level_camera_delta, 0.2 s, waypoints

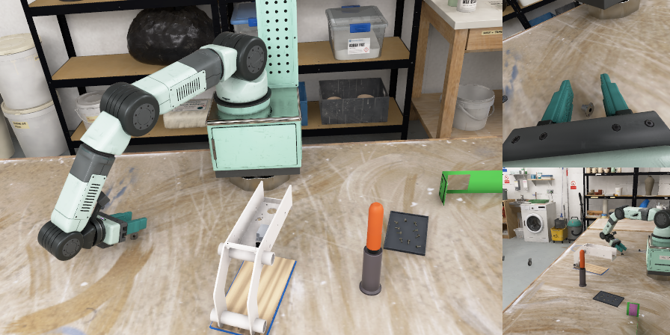R -364 765 983, 50 41 76, 84 0 -54, 44. Camera 1579, -4 54 84, 100 8 0

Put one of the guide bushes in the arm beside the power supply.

R500497495499468501494
